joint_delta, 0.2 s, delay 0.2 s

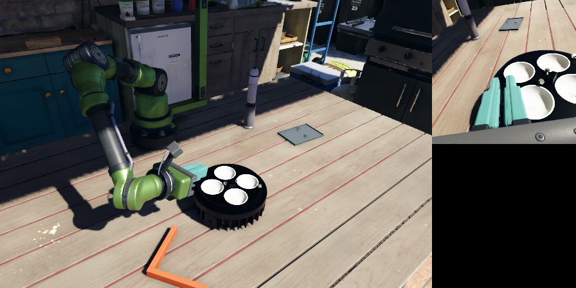R joints 57 59 39 87 -16 112 11, 363 -52 113, -25 92 -31, 97 26 0, 8. Camera 861 -393 590, -66 51 -55, 59 80 4

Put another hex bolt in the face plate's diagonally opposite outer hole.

R496499495500502499498492
